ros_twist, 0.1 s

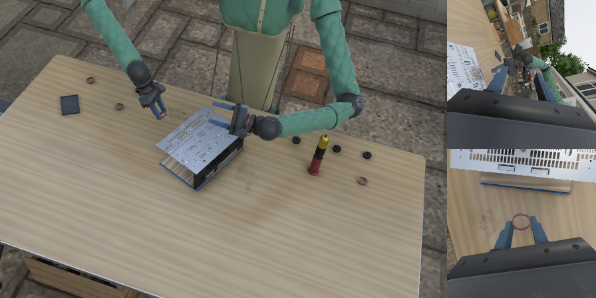R 716 -209 117, 3 45 -89, 100 -3 2, 36. L 799 40 297, 0 -100 0, -50 0 87, 56. Base. Camera 1972 364 1554, -62 -15 -77, -31 95 7

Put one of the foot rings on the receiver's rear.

right_twist: {linear: {x: 0.067, y: 0.160, z: 0.154}, angular: {x: 0.99, y: -0.18, z: 0.45}}
right_gripper: {position: 0.032}
left_twist: {linear: {x: -0.004, y: 0.001, z: 0.003}, angular: {x: 0.00, y: 0.00, z: 0.00}}
left_gripper: {position: 0.056}
cmd_vel: {linear: {x: 0.000, y: 0.000}, angular: {z: 0.00}}
